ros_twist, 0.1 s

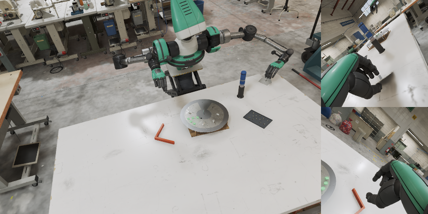R 528 -300 272, 42 0 -91, 91 0 42, 18, tips 15 24 124, 15 70 125, 6 43 74, -10 40 66, -21 39 60. L 396 526 43, 17 -46 -87, -30 81 -50, 19, tips 15 -30 124, 21 -64 125, 4 -64 125, -12 -64 122, -27 -66 109. Base. Camera 1569 -506 1064, -75 12 -66, 26 96 -13

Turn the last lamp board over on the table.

right_twist: {linear: {x: 0.000, y: 0.000, z: 0.000}, angular: {x: 0.00, y: 0.00, z: 0.00}}
right_gripper: {position: 0.018}
right_thumb: {thumb_x: 0.000, thumb_y: 0.000, thumb_z: 0.000}
right_index: {index_x: 0.000, index_y: 0.000, index_z: 0.000}
right_middle: {middle_x: 0.000, middle_y: 0.000, middle_z: 0.000}
right_ring: {ring_x: 0.000, ring_y: 0.000, ring_z: 0.000}
right_little: {little_x: 0.000, little_y: 0.000, little_z: 0.000}
left_twist: {linear: {x: 0.001, y: 0.019, z: -0.053}, angular: {x: 0.34, y: 0.13, z: 0.00}}
left_gripper: {position: 0.019}
left_thumb: {thumb_x: 0.000, thumb_y: 0.000, thumb_z: 0.000}
left_index: {index_x: 0.000, index_y: 0.000, index_z: 0.000}
left_middle: {middle_x: 0.000, middle_y: 0.000, middle_z: 0.000}
left_ring: {ring_x: 0.000, ring_y: 0.000, ring_z: 0.000}
left_little: {little_x: 0.000, little_y: 0.000, little_z: 0.000}
cmd_vel: {linear: {x: 0.000, y: 0.000}, angular: {z: 0.00}}
